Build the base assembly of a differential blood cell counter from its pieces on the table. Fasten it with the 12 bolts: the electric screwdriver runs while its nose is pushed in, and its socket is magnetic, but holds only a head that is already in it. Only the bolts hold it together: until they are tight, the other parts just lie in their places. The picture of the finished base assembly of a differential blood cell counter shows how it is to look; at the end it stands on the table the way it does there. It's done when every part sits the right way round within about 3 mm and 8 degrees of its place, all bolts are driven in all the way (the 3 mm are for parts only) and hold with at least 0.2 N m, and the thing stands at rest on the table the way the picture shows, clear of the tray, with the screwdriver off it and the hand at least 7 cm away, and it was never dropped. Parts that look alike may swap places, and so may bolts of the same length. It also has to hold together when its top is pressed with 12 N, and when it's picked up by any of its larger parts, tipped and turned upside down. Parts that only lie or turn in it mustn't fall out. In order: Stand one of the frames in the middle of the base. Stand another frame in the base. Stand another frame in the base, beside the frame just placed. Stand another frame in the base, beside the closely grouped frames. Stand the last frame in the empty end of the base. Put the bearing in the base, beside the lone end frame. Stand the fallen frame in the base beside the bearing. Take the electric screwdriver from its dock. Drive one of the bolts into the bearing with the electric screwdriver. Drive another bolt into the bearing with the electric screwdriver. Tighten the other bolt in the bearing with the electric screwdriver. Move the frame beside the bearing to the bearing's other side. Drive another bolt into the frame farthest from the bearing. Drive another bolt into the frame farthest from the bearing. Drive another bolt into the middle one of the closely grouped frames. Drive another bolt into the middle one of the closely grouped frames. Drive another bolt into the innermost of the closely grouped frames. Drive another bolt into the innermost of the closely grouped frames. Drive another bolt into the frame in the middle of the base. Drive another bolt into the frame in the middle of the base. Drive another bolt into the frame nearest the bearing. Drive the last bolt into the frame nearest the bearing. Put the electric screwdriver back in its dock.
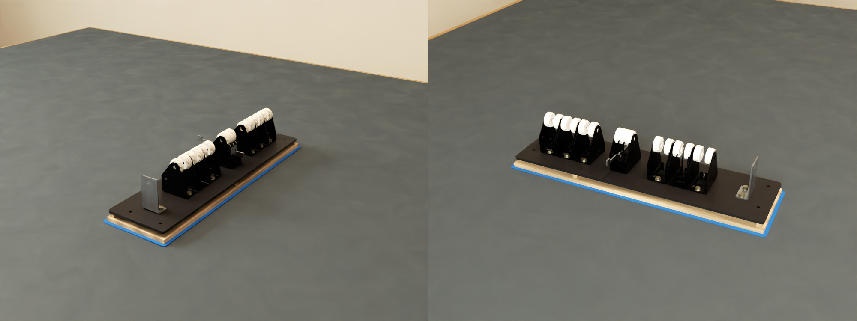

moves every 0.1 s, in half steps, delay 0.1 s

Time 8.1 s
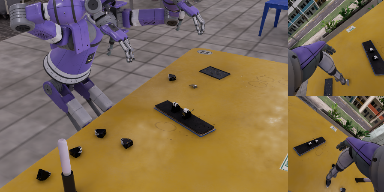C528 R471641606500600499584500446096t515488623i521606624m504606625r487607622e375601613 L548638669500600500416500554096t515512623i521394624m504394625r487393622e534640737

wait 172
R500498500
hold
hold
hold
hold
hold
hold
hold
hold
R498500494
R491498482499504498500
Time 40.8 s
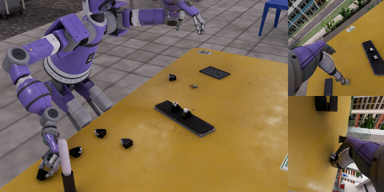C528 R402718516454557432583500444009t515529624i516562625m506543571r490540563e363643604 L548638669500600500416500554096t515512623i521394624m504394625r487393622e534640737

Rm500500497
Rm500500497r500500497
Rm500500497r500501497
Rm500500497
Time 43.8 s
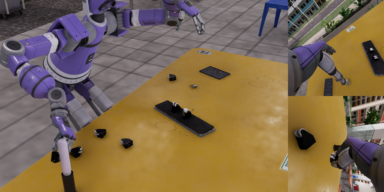C528 R418705530464578448580498441009t515529624i515562626m506545563r490543555e359637607 L548638669500600500416500554096t515512623i521394624m504394625r487393622e534640737

R570484566535504476500
R572490565537504477500
R572492565539502477500
R569494562539500477500
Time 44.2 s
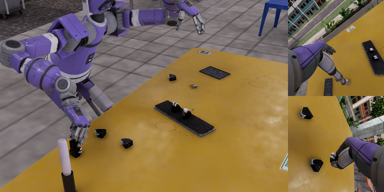C528 R433703545477593471578500438009t515529624i515562626m506545563r490543555e361638606 L548638669500600500416500554096t515512623i521394624m504394625r487393622e534640737

R571492563539500475500
R571494561539500475500
R571496563541500474500
R569500562543500474500
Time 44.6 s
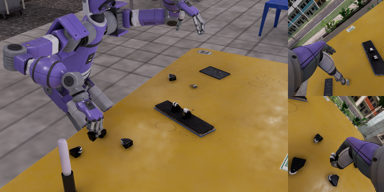C528 R448702559494600497579503438009t515529624i515562626m506545563r490543555e365642603 L548638669500600500416500554096t515512623i521394624m504394625r487393622e534640737

R567502560542498472500
R567504562542498472500
R568506564542496472500
R568510564541496470500
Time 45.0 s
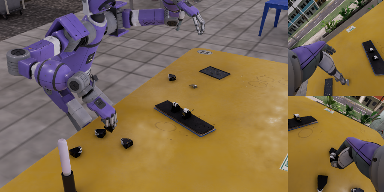C528 R465702575515594531581506441009t515529624i515562626m506545563r490543555e369646601 L548638669500600500416500554096t515512623i521394624m504394625r487393622e534640737

R568516564540496470500
R570522564539498468500
R570528564539498468500e532536489
R567532560537498469500
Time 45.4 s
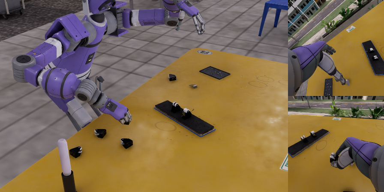C528 R478705587531579553583504444009t515529624i515562626m506545563r490543555e375653598 L548638669500600500416500554096t515512623i521394624m504394625r487393622e534640737

R563530555533498470500
R545534543527498476500
R525530524515500486500
R511522509
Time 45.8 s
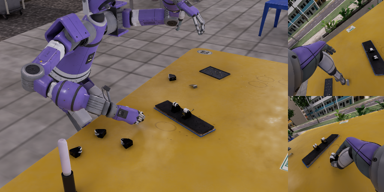C528 R490711598543559568585500447009t515529624i515562626m506545563r490543555e381663598 L548638669500600500416500554096t515512623i521394624m504394625r487393622e534640737

hold
R500502500502500499500
hold
R500500500500500500500
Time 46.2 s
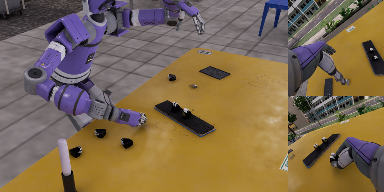C528 R491713598544557569584500446009t515529624i515562626m506545563r490543555e381664598 L548638669500600500416500554096t515512623i521394624m504394625r487393622e534640737

R500500500
hold
hold
hold
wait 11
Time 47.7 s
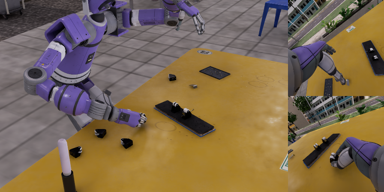C528 R491713598544558569584500446009t515529624i515562626m506545563r490543555e381664598 L548638669500600500416500554096t515512623i521394624m504394625r487393622e534640737

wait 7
R501502502
R502506501
R503510503
R502510501
R502508501499500498500
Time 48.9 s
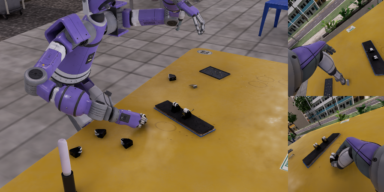C528 R491715599544558569584500446009t515529624i515562626m506545563r490543555e382665598 L548638669500600500416500554096t515512623i521394624m504394625r487393622e534640737

R502508499
R501508502
R501508502
R500506500
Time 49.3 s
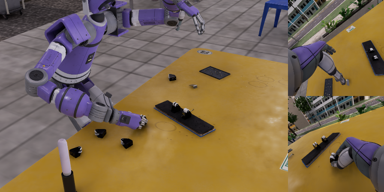C528 R492716599545557569584499446009t515529624i515562625m506545563r490543555e382667598 L548638669500600500416500554096t515512623i521394624m504394625r487393622e534640737

R500498500t500511497
hold
hold
hold
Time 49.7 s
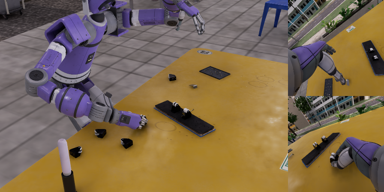C528 R492716599544558569584499446009t515530624i515562625m506545563r490543555e382666598 L548638669500600500416500554096t515512623i521394624m504394625r487393622e534640737

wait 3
Rt501511497
hold
Rt501506499i501495499
Rt500499500i500499500
Ri500501500
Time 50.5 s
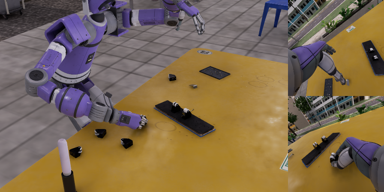C528 R492716599544557569584499446011t515528625i515563626m506545563r490543555e382666598 L548638669500600500416500554096t515512623i521394624m504394625r487393622e534640737

Rt500498500i500501500
Rt500498500i500502500
Rt500497500i500503500
Rt500493500i500508500m500499504r500499504
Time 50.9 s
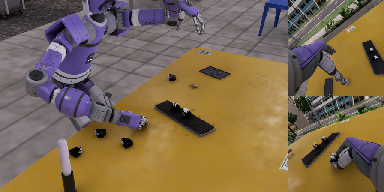C528 R492716599544558569584499446014t515526625i515566626m506545563r490543555e382666598 L548638669500600500416500554096t515512623i521394624m504394625r487393622e534640737

Rt501495500m500498507r500499505
Rm500498508r500499505
Rt500499500m500500506r500499506
Rm500501505r500499505
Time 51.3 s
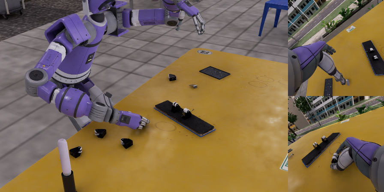C528 R492716599544558569584499446021t515521625i515573626m506543571r490541562e382666598 L548638669500600500416500554096t515512623i521394624m504394625r487393622e534640737

Rr500499504
hold
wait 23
R498498499
R493486491
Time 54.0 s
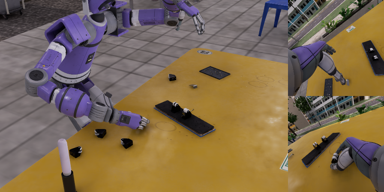C528 R491716599544557569584499446022t515521625i515573626m507544574r490540566e382666598 L548638669500600500416500554096t515512623i521394624m504394625r487393622e534640737

R491472484498498501500t500502500i500498500
R489458476491488498500
R491454475482476495500t500503500i500497500
R500462484471464492500
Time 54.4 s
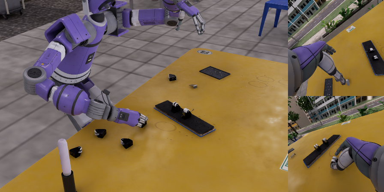C528 R489709595540561568588495454020t515523625i515571626m507544574r490540566e382663598 L548638669500600500416500554096t515512623i521394624m504394625r487393622e534640737

R507480496464456491500t500501500
R511490503462452490500
R511490503461450488500
R509490504462452490500
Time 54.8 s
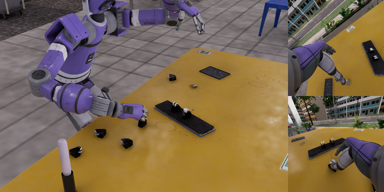C528 R490706594521578559597479493018t515524625i515570626m507544574r490540566e390667597 L548638669500600500416500554096t515512623i521394624m504394625r487393622e534640737

R510488506462452490500e548500493
R510488506462450490500
R510490506462450490500
R510492506462450490500
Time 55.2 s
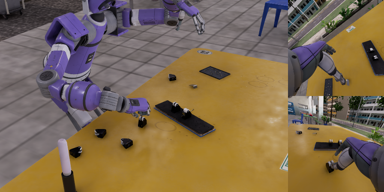C528 R492704595510591541591475534018t515524625i515570626m507544574r490540566e399667595 L548638669500600500416500554096t515512623i521394624m504394625r487393622e534640737

R510490506462450490500
R510492506464450491500
R508492508467448493500
R508492506469450494500
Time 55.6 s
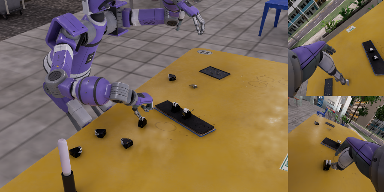C528 R493703595504598519570483569018t515524625i515570626m507544574r490540566e409666595 L548638669500600500416500554096t515512623i521394624m504394625r487393622e534640737

R507494504471454493500
R504506505478468496500e520490499
R498518507487480497500
R497514505
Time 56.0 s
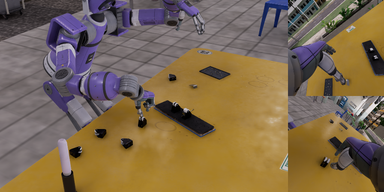C528 R494704596505600507554492583018t515524625i515570626m507544574r490540566e414665595 L548638669500600500416500554096t515512623i521394624m504394625r487393622e534640737

hold
hold
hold
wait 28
R499506502500498500500
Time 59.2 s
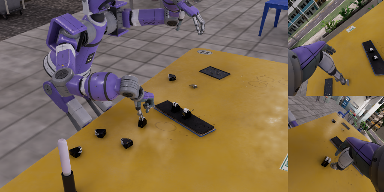C528 R494705596505600507554492584018t515524625i515570626m507544574r490540566e414665595 L548638669500600500416500554096t515512623i521394624m504394625r487393622e534640737

R496516507500496500500
R494522508500496500500
R495524505
R499520502
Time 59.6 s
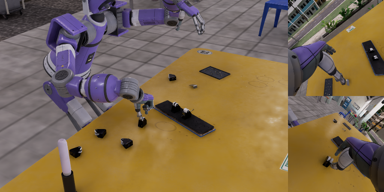C528 R493708597505600507552492585018t515524625i515570626m507544574r490540566e413667595 L548638669500600500416500554096t515512623i521394624m504394625r487393622e534640737

R501518502501498502500
R501514502
R501514502500500500500
R500510500
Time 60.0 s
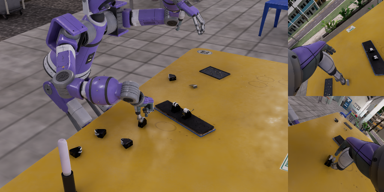C528 R493712597504600507552492585018t515524625i515570626m507544574r490540566e414668596 L548638669500600500416500554096t515512623i521394624m504394625r487393622e534640737

hold
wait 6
Rt500505500i500493500
hold
Rt500505500i500493500
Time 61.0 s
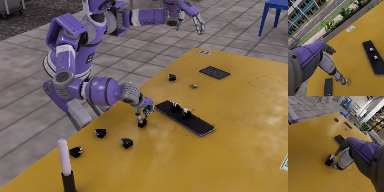C528 R493712597504600507552492585014t515526625i515566626m507544574r490540566e414668596 L548638669500600500416500554096t515512623i521394624m504394625r487393622e534640737

Rt500505500i501492500
Rt500505500i501493500
Rt500505500i500497499
Rt500504499i500493498
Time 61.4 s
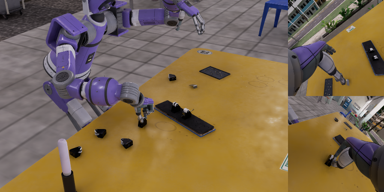C528 R493712597504600507552492585007t515530625i516561627m507544574r490540566e414668596 L548638669500600500416500554096t515512623i521394624m504394625r487393622e534640737

Rt500509497i501489496m500500497r500500498
Rt501509497i502488496r500500497
Rm500500497
Ri502491497m500500497r500500497
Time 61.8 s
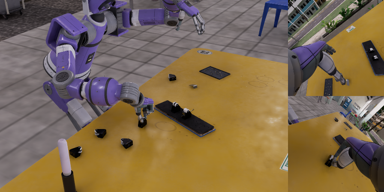C528 R493712597504600507552492585006t515530625i516559626m507544571r490540563e414668596 L548638669500600500416500554096t515512623i521394624m504394625r487393622e534640737

Rm500500497r500500497
Rm500500497
Ri501491497m500500497r500501497
Rm500500497
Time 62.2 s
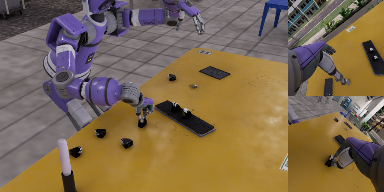C528 R493712597504600507552492585006t515530625i516559626m507544568r490540560e414668596 L548638669500600500416500554096t515512623i521394624m504394625r487393622e534640737

Rm500500497r500501497
Rm500500497
Rr500501498
Rm500501498
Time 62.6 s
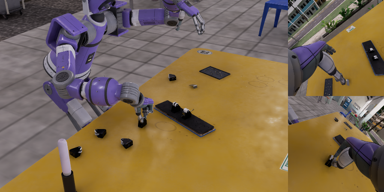C528 R493712597504600507552492585006t515530625i516559626m507544564r490542556e414668596 L548638669500600500416500554096t515512623i521394624m504394625r487393622e534640737

Rr500501499
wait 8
R500492500
R500478500
R512464505500502500500
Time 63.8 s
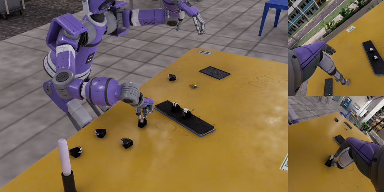C528 R493711597504600507552492585007t515530625i516559626m507545563r490543556e414668596 L548638669500600500416500554096t515512623i521394624m504394625r487393622e534640737

R533456516501508502500i501492497
R557458528503512503500
R574464534503516503500
R579468536503518503500e558486509
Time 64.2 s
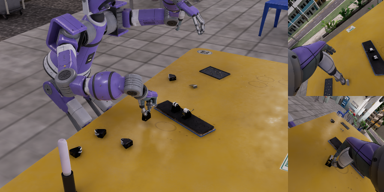C528 R501703601503600508557492582007t515530625i516559625m507545563r490543556e422666596 L548638669500600500416500554096t515512623i521394624m504394625r487393622e534640737

R580468536503518503500i501491498
R583466539502518501500
R583468539502518501500t501510497
R584466541502518501500
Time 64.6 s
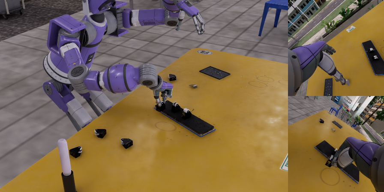C528 R518696609502600510567491573007t515531624i516559626m507545563r490543556e435662600 L548638669500600500416500554096t515512623i521394624m504394625r487393622e534640737

R583466539502518501500
R579468536502516501500t501509498
R574470535503516503500
R562478529501512502500
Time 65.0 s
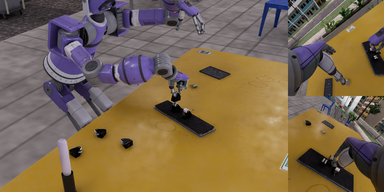C528 R535690617501599512576491565006t515531624i515560626m507545563r490543556e450658607 L548638669500600500416500554096t515512623i521394624m504394625r487393622e534640737

R545486521500508500500e536478523
R526494511500506500500
hold
hold
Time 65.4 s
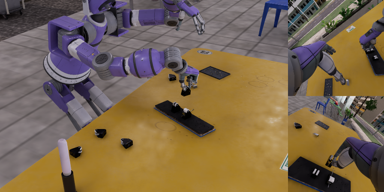C528 R543687621500599513580492560006t515531624i515560626m507545563r490543556e455655610 L548638669500600500416500554096t515512623i521394624m504394625r487393622e534640737

R500500500
hold
hold
hold
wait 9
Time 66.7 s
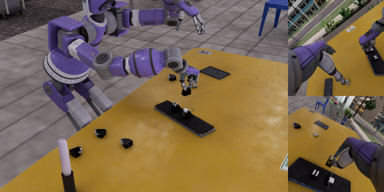C528 R543687621501599513580492560006t515531624i515560626m507545563r490543556e455655610 L548638669500600500416500554096t515512623i521394624m504394625r487393622e534640737

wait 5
Ri502490497
hold
hold
hold
hold
